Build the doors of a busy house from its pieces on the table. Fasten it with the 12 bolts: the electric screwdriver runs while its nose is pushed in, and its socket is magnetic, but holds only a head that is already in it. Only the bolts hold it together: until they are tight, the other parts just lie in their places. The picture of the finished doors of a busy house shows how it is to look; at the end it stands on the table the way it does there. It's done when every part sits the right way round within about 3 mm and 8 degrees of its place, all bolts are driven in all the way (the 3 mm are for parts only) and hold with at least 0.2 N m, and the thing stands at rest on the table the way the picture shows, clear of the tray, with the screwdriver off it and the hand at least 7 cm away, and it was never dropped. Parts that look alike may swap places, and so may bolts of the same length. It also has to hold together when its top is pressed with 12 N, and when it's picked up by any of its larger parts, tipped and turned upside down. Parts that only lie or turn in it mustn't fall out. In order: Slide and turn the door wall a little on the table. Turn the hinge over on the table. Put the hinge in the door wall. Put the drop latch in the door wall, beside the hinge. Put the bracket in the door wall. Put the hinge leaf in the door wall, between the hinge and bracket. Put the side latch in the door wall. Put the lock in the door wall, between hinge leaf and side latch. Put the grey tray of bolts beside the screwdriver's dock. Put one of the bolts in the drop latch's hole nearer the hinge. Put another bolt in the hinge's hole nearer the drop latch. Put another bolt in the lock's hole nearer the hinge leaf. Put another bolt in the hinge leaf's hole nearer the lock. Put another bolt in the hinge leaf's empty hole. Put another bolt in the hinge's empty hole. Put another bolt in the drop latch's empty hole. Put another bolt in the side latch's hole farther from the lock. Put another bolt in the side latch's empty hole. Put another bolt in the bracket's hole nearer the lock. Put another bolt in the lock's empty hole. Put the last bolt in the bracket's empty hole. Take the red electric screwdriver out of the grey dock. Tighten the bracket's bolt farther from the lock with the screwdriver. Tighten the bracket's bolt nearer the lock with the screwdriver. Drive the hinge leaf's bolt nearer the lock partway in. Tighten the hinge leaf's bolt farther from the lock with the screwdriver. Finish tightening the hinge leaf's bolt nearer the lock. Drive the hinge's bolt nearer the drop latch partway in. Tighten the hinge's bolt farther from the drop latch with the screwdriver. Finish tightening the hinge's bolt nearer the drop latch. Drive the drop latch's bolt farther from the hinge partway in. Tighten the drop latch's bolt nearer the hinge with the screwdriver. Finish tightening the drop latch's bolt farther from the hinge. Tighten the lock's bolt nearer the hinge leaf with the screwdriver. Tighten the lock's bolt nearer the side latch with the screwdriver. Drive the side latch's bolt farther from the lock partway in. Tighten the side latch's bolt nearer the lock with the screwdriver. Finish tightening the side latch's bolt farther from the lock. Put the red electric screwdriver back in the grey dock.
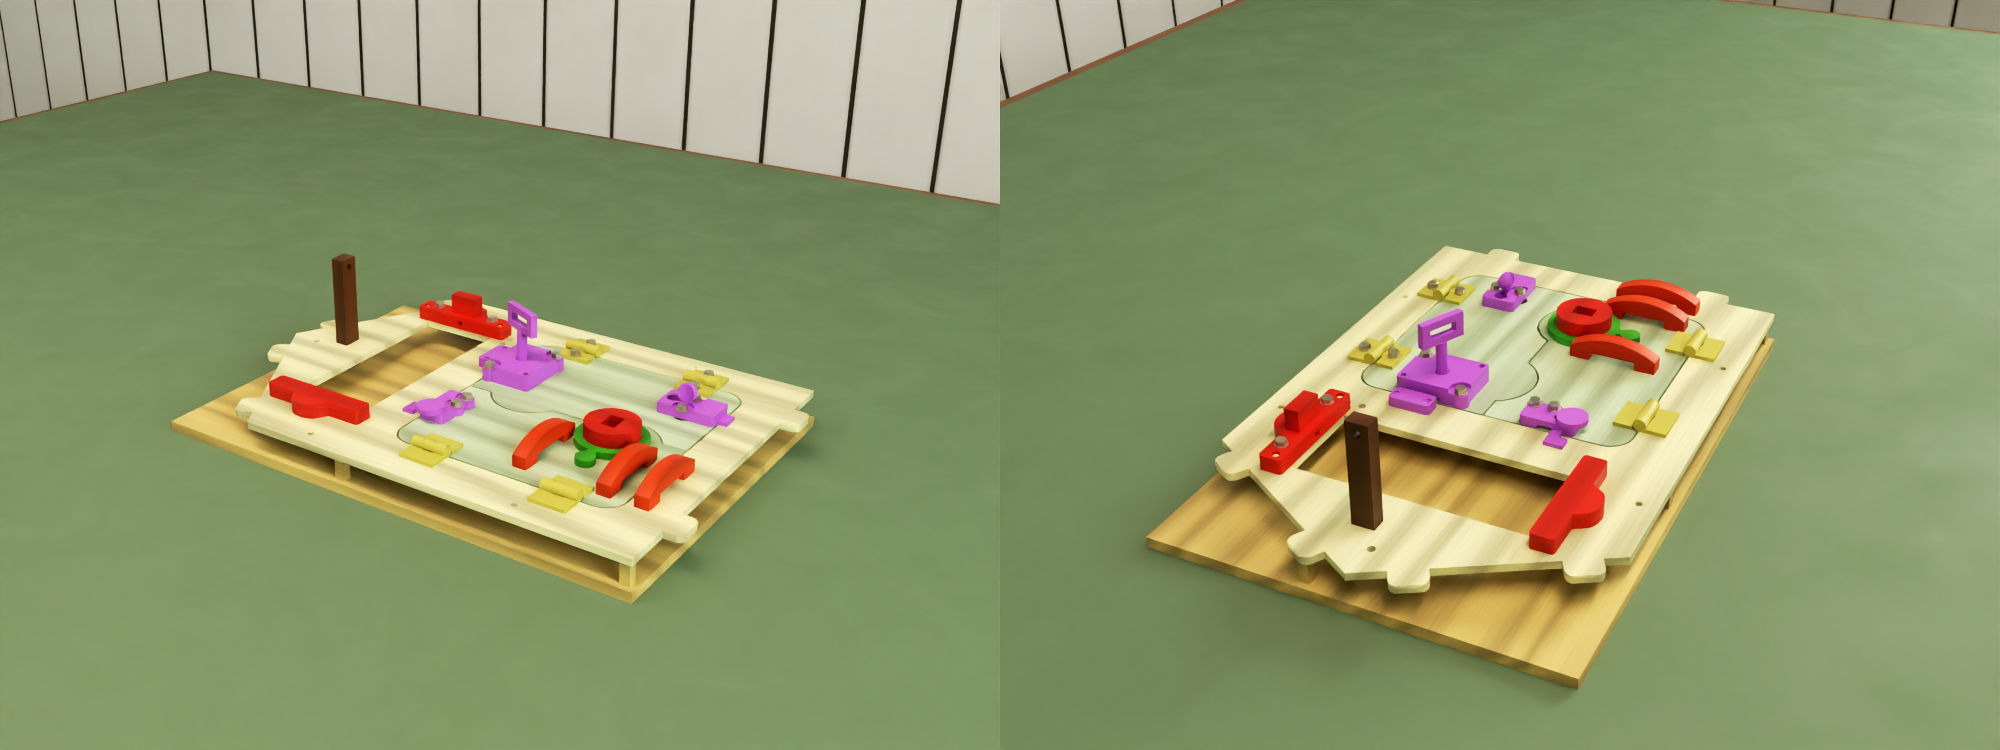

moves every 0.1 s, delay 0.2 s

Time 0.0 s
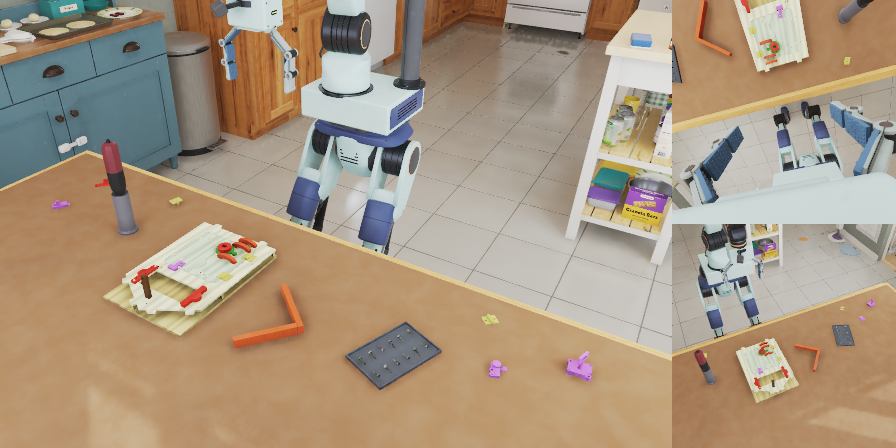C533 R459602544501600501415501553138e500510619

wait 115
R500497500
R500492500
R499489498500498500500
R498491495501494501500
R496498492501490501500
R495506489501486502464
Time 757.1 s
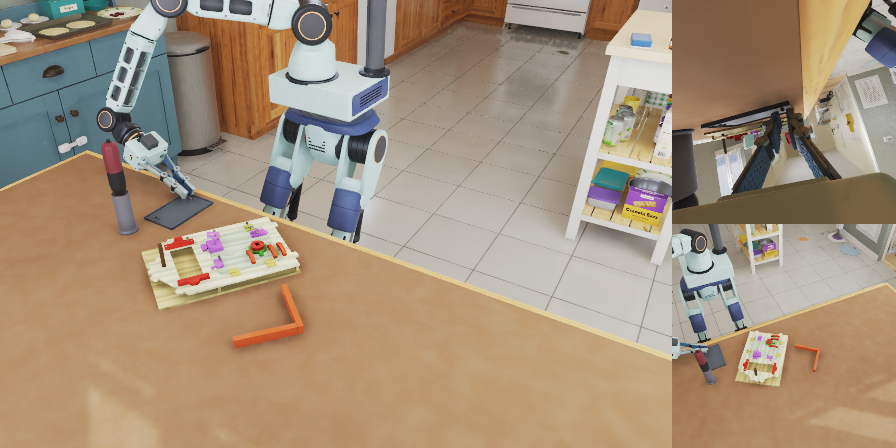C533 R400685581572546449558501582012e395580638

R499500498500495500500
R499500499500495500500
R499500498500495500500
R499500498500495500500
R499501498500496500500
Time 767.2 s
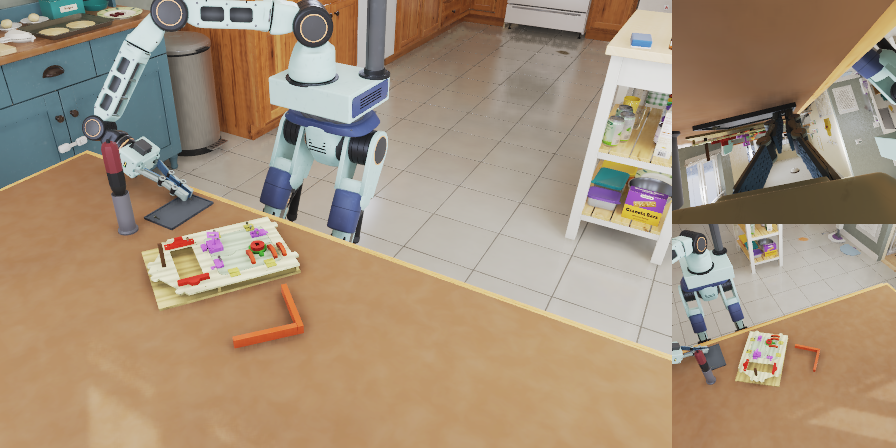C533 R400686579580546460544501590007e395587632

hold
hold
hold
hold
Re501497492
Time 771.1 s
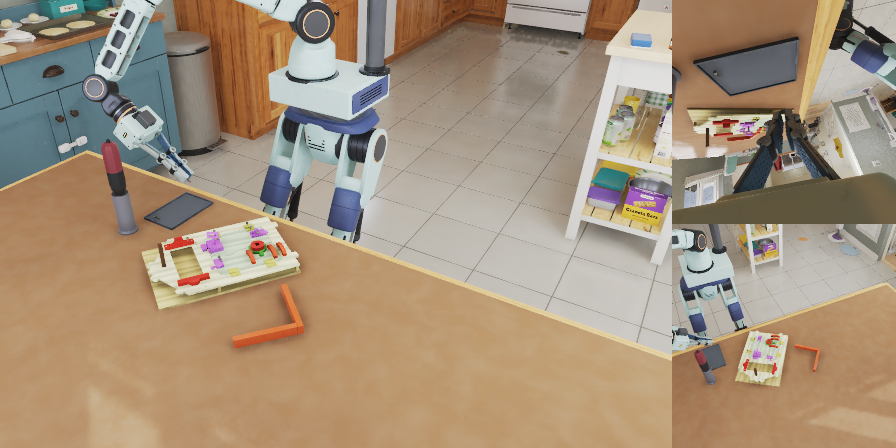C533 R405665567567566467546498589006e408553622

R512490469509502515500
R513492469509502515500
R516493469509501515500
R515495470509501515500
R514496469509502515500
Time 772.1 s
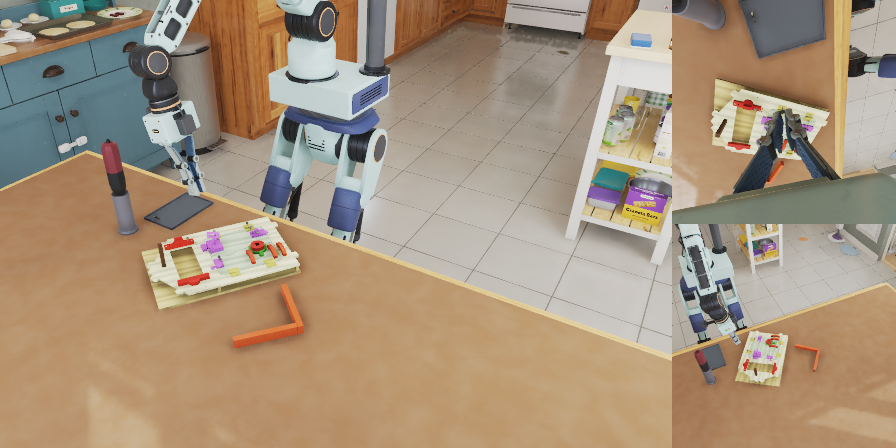C533 R421657532515599496553495585006e452534590

R514508469508502516500
R514510470508502515500
R513513473507502514500
R510515478506501512500
R508514482504501509500
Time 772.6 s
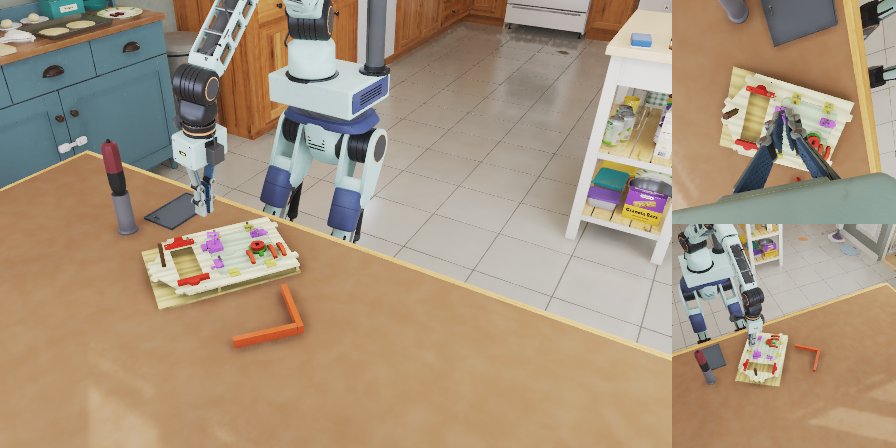C533 R428660517489599510557498582006e469544576

R505514488502500506500
R503514494501500504500
R502512497
R501509499
R500505500
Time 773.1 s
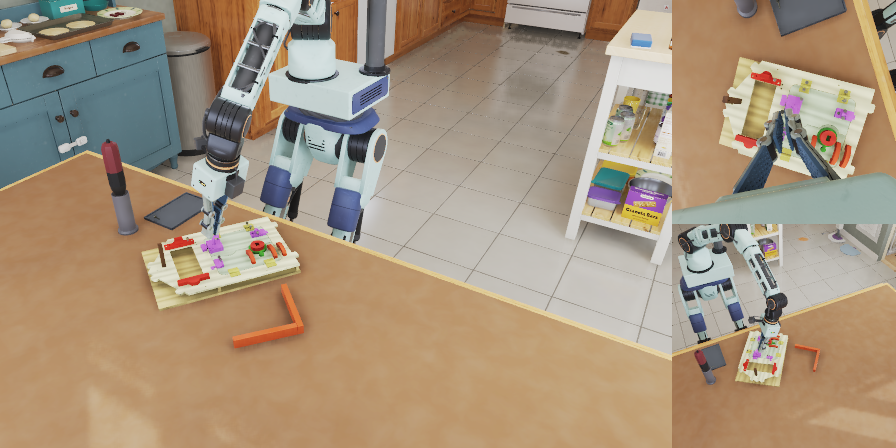C533 R432669509473595518558501581006e478559566

hold
hold
hold
hold
hold
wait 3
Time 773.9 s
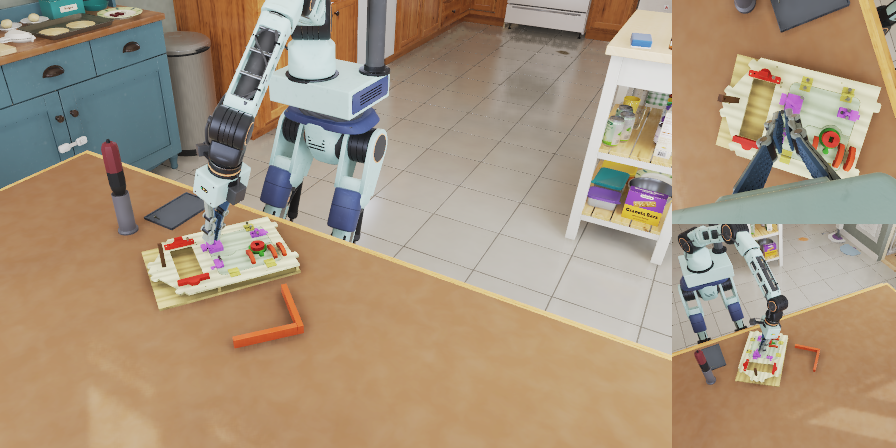C533 R433671508473595518558501581006e478559566

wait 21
R500501500
R501505500501500500500
R501508500
R501509500501500499500
R500507500
R500506500
R500505500500500499500
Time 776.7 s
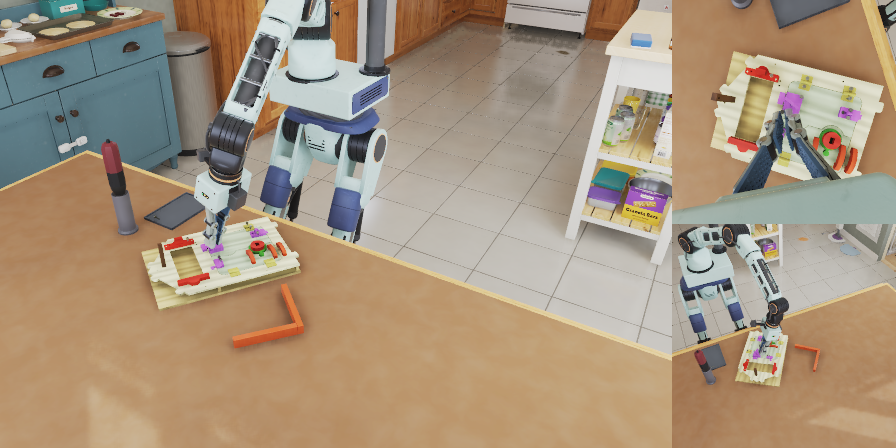C533 R433674509474595519558499581006e478563565

R500504500
hold
R501501499
hold
hold
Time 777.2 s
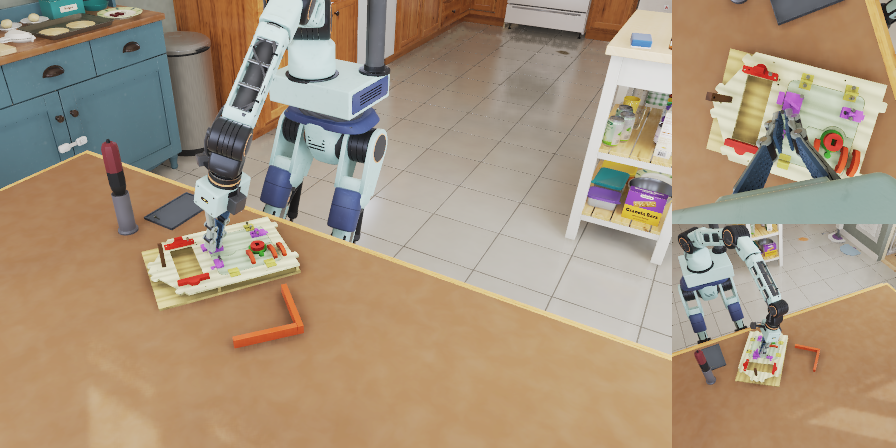C533 R433676508475595519558499581006e477564564

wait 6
R500500500501500500500
hold
hold
hold
hold
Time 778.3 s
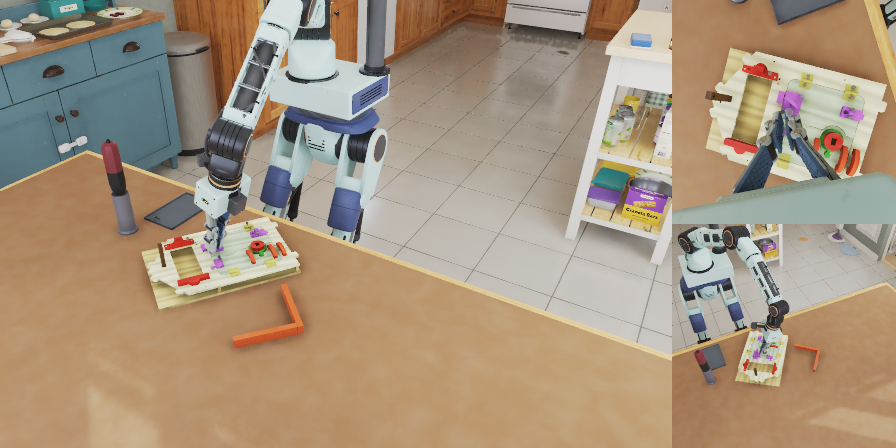C533 R433676508475595520558498581006e477564564

hold
R499500501499500500500
hold
hold
R500500500
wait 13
R500500499501500499500
hold
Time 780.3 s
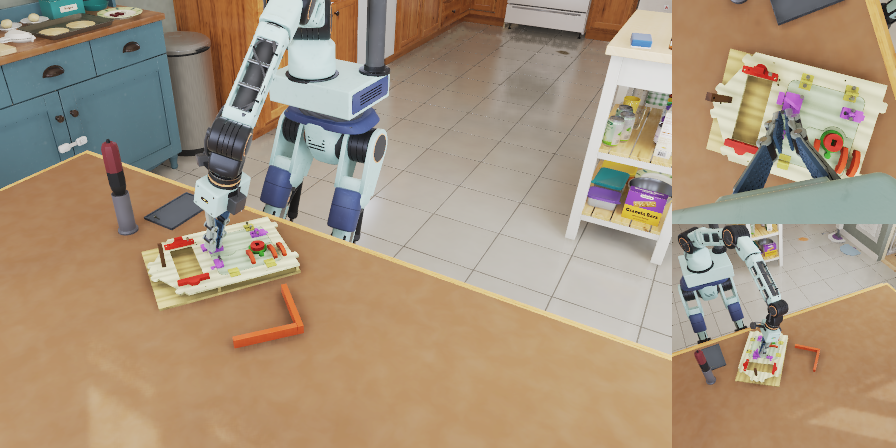C533 R433676509475595519558499581006e477564564

hold
hold
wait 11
R500503500
R500505500
hold
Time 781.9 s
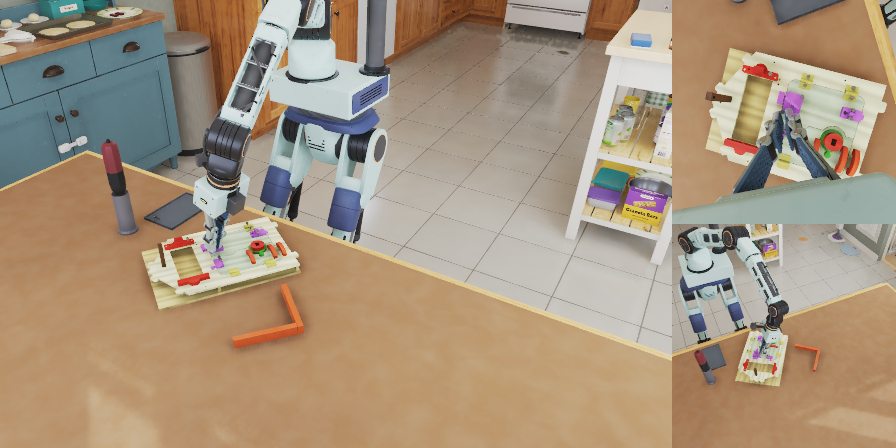C533 R433676508476595520558498581006e477564564

hold
hold
hold
hold
hold
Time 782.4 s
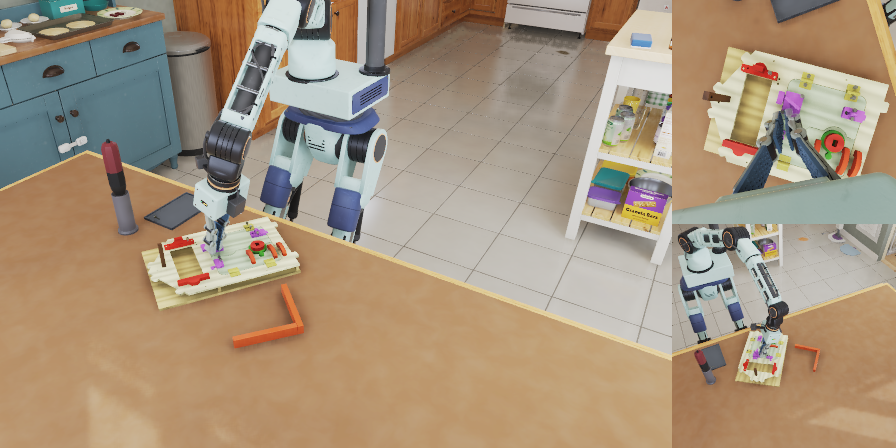C533 R433677508476595520558498581006e476565564

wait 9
R500501500
hold
R500501500
hold
hold
hold
hold
hold
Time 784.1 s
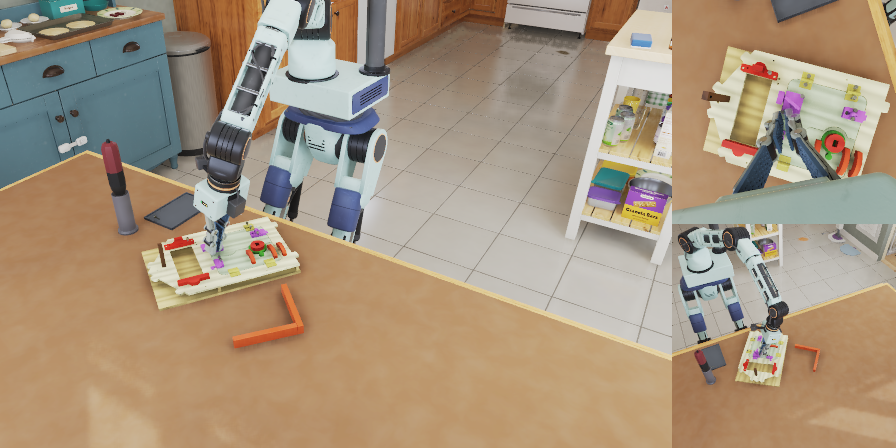C533 R433678508476595520558498581006e476565564

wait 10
R500500500500500500504
hold
R500499500
R500495500
R500491501
R500488501
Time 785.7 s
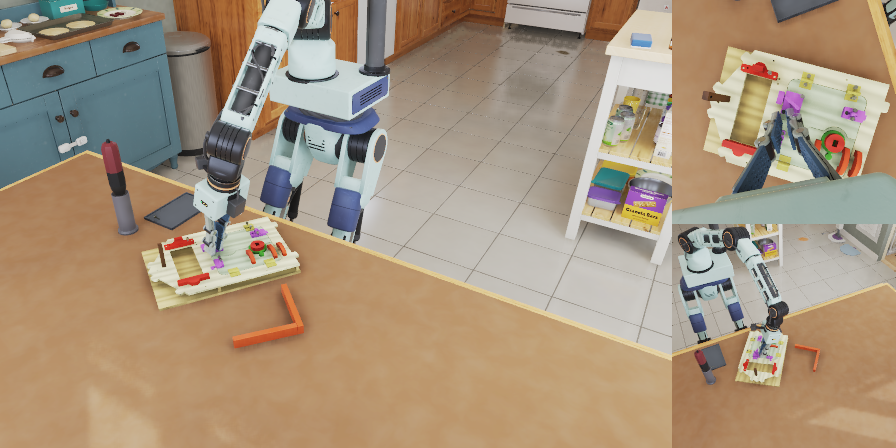C533 R433677508476595520558498581010e476565564

R500486500
R501487499
R501490499
R500492499
R500494499500500500514
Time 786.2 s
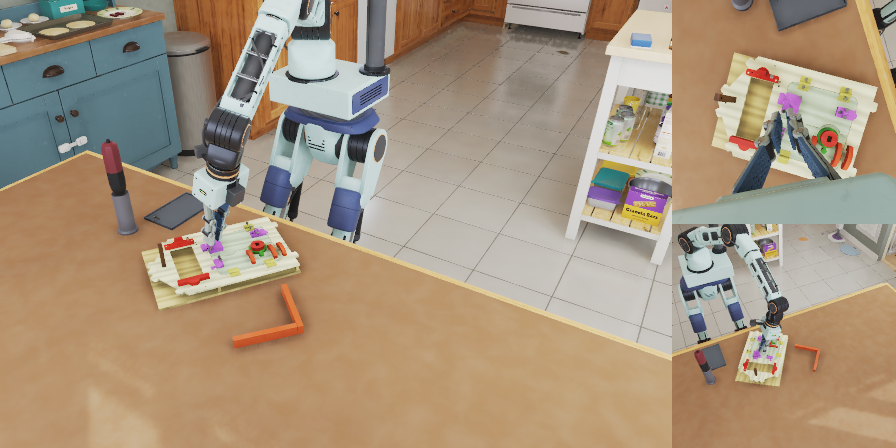C533 R433671508476595520558498581010e477561565

R500497500
hold
hold
hold
hold
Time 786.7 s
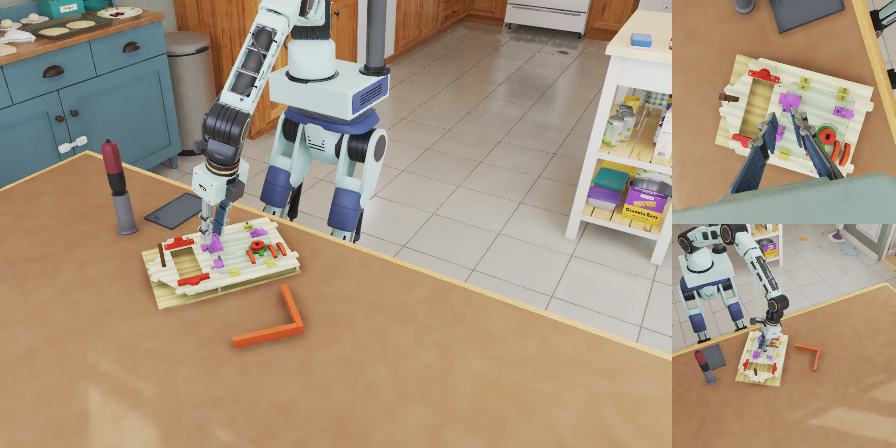C533 R433669508476595520558498581024e477560566

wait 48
R500498500
R500494500
R500487500500500500516
R500479501
R499470502498500500500
R495461504495499500500
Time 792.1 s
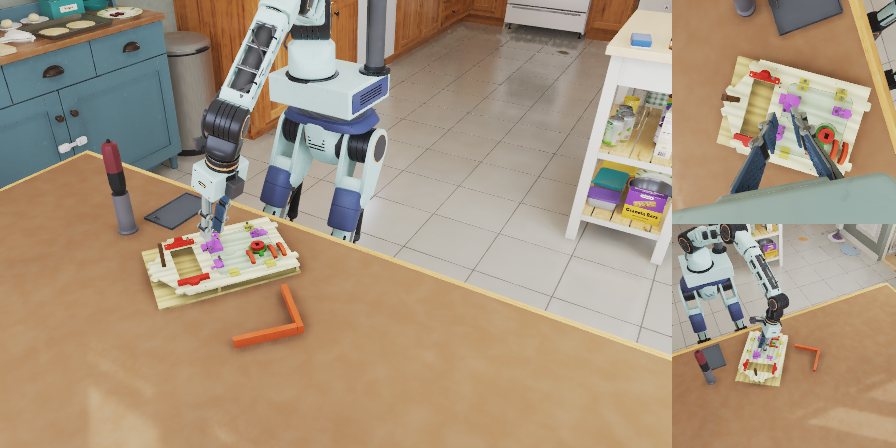C533 R433666508476595520558498581025e477558566

R492455506492499500500
R490453510489499499500
R489455514486498498500
R487461518484498498500
R485468520484498497500
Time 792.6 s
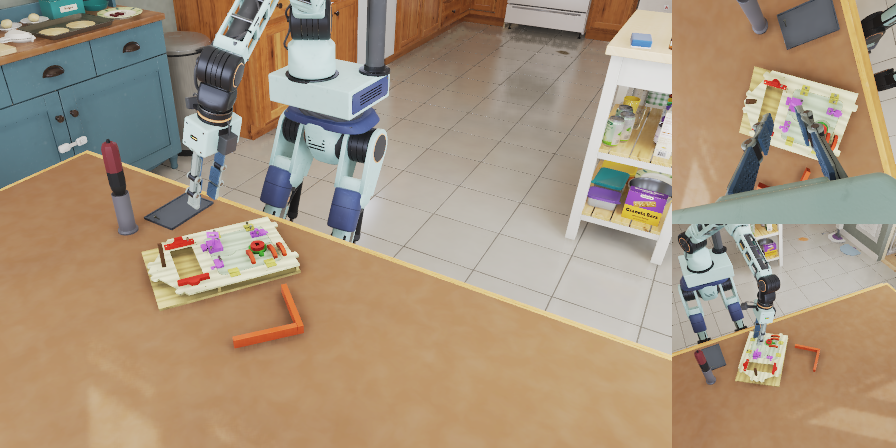C533 R430645511476597508557508582040e478539578

R483474521484498496500
R481478522484497495500
R480482523484497493500
R480486523485498492500
R478490523486497491500
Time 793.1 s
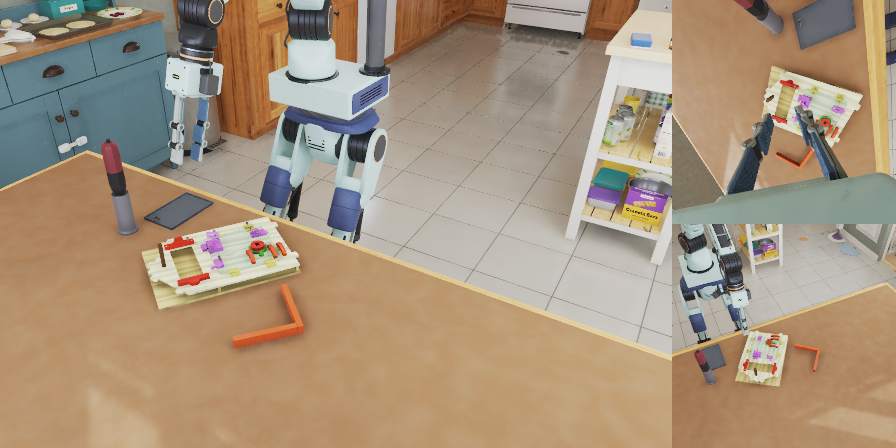C533 R421627522483595476554530579040e472517604

R477494523487497489500
R475499523488496487500
R475504522489496486500
R475508522491495485500
R475512522493495484500
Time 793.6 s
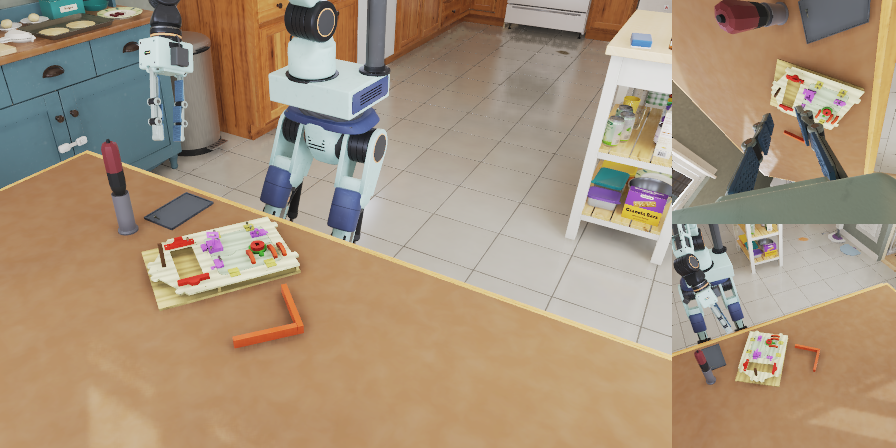C533 R409623535502587451557539572040e458513622

R476516521495495483500
R478520520497494483500
R478525518499494483500
R478531517500494483500
R480537516501494484500
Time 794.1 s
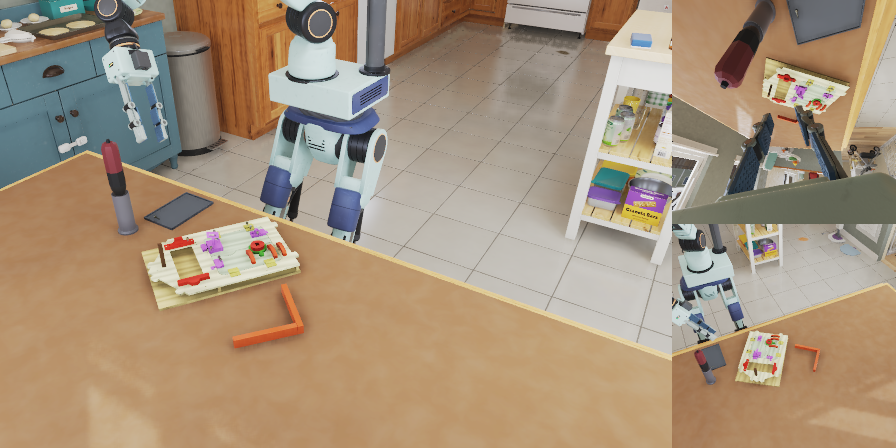C533 R394631548536574443561527574040e428529621

R483541515501495484500
R485544513502495486500
R487546511502496488500
R490546507501497491500
R493543505501498494500
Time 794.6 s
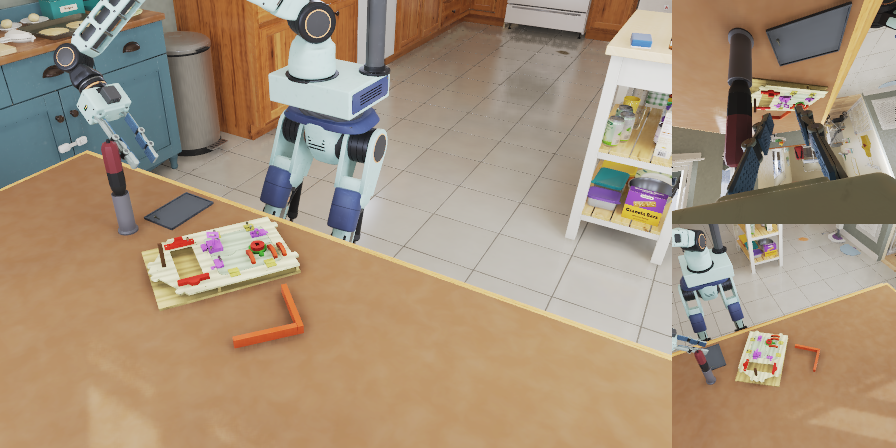C533 R385650555560562449559509581040e408555618

R496537503501499497500
R499529501500500499500
R500522500500500500500
R499516499
R499512500
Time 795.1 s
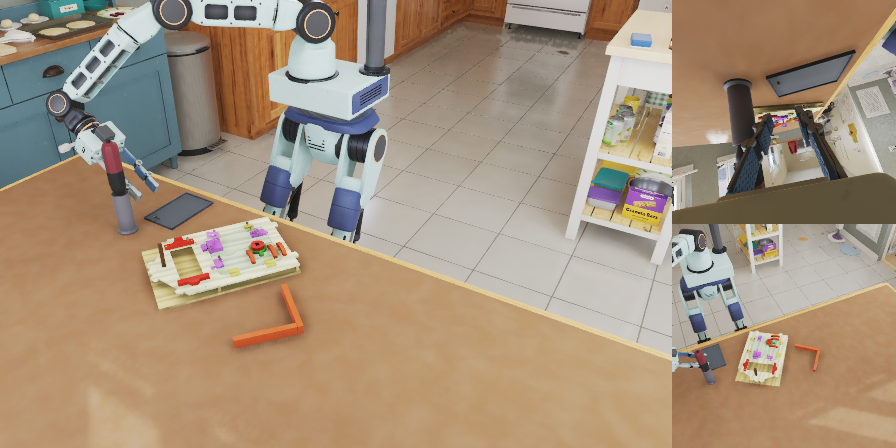C533 R381672558569555453556501583040e400582617

R500509501
R500505500
hold
hold
hold
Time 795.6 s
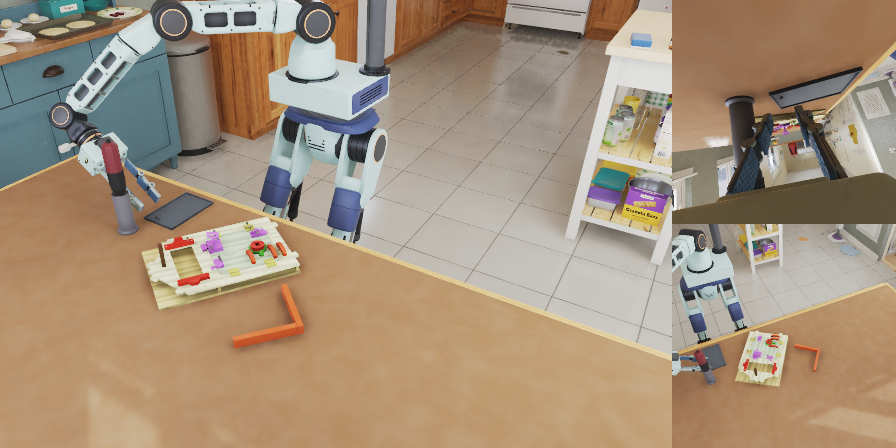C533 R381678558569555453556501583040e399587616

hold
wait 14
R500500500500500499472
R502503500499500498500
R504506499498500497500
R505507498498500497500
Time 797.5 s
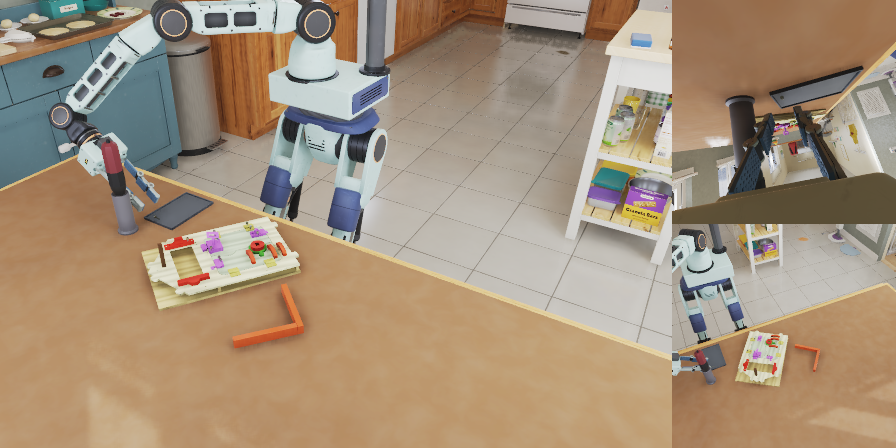C533 R382679558570554453556500583022e399588617

R505508498498500496500
R505508498497500496500
R505508498497500497500
R504508499499500498500
R502508500
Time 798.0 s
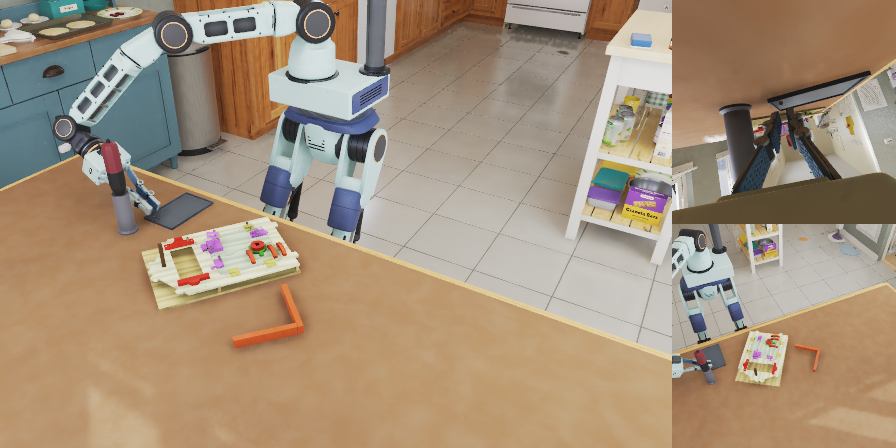C533 R384683557573547451556501583012e399596617

R501506500500502499500
R501502501499504500500
R501500502500505501500
R501500502501505501500
R501500502500505500500
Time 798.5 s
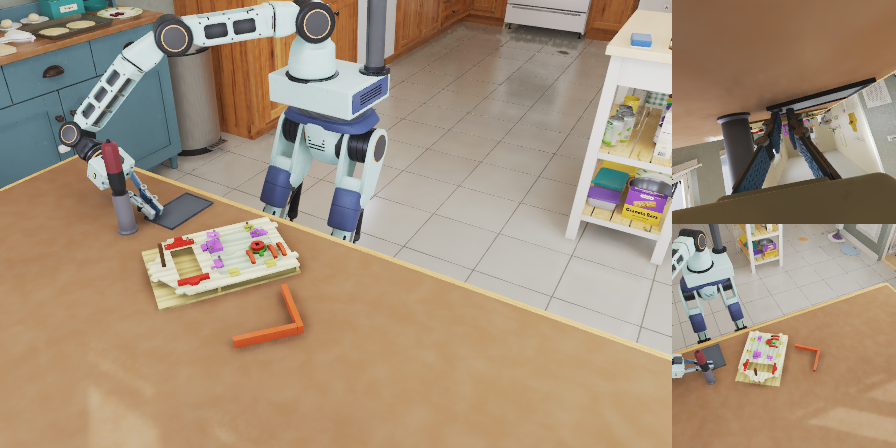C533 R385685557572546448559500581012e398597618

R501500502500505500500
R501499501500505500500
R501499502500505500500
R501500503500505500500
R502499502500504500500
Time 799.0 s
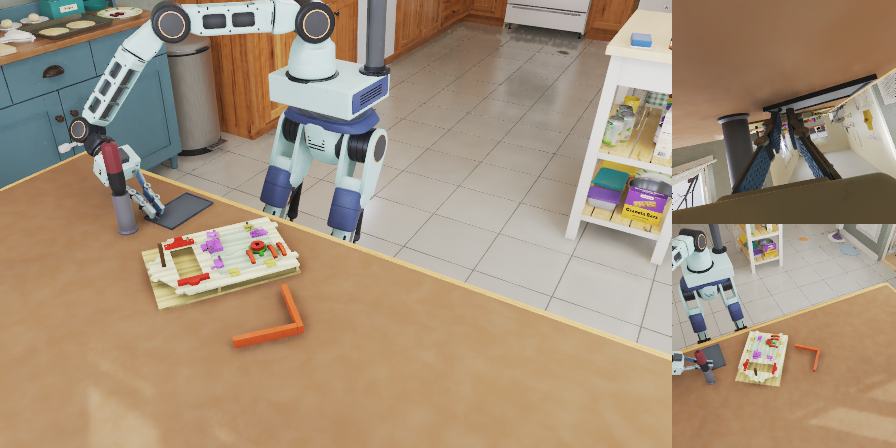C533 R386685558566547441567500575012e397590621

R502500501500504500500
R501500501500505500500
R501500502500505500500
R501500502500505499500
R499496501
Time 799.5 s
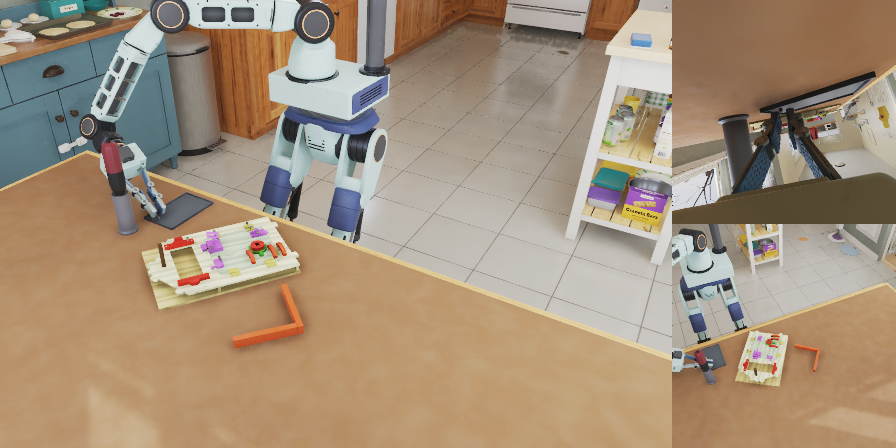C533 R387685559560547435573500568012e397585624

R498492501500501500500
R495490503
R493491504500500500528
R492492504
R493494504
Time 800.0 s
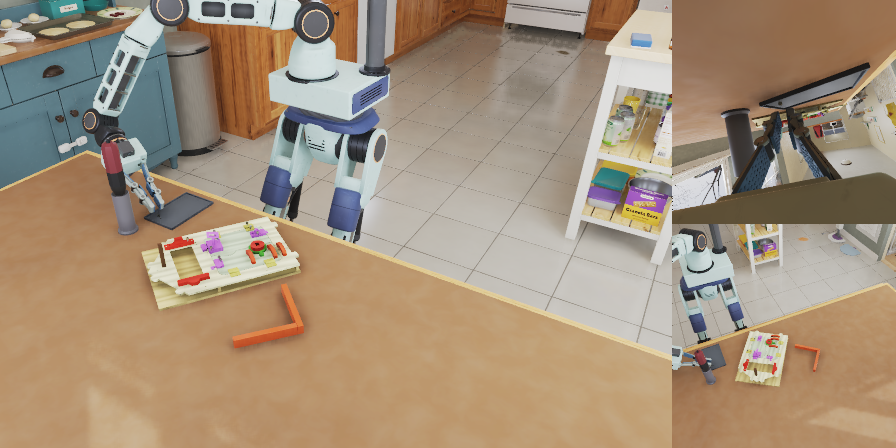C533 R386682560558546433576500565012e397581626

R495497502
hold
hold
hold
hold
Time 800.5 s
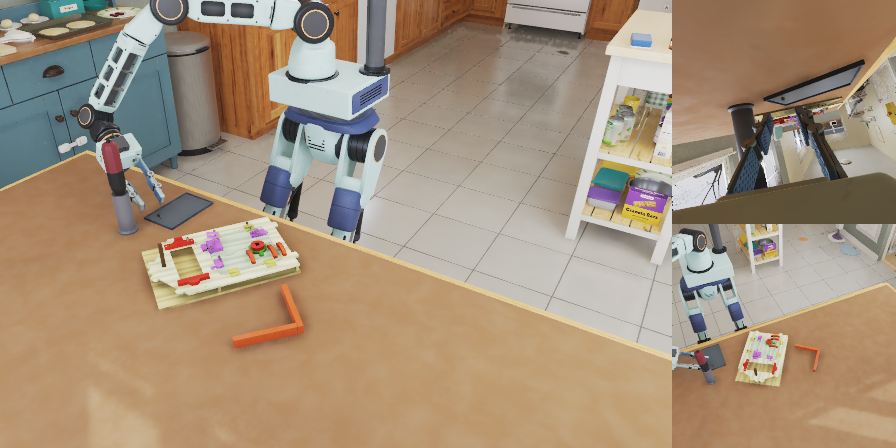C533 R383680561558546433576500565040e397580627

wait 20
R500499501
R500496500
R500493500
R500495501499502499500
R500498503497504498500
R500501504496505498500
R500502504497506498500
